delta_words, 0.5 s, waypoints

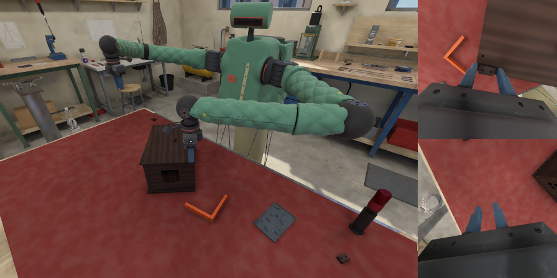R -490 352 1029, 0 100 0, 81 0 -59, 26. L -66 485 596, 0 100 0, -8 0 100, 44. Base. Camera 1434, 1 56 83, 100 -1 0

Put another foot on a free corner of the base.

R right 0 tipaway 0 L up 30 B500500500
